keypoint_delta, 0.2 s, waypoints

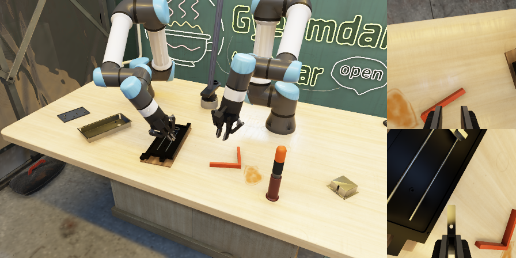R -100 689 1025, 47 87 15, 83 -49 26, 7. L 109 610 921, -20 98 -4, -80 -14 58, 21. Camera 811, 0 54 84, 100 0 0

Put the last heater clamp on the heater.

R519498514462511491450525498 L497497495533510503540501512
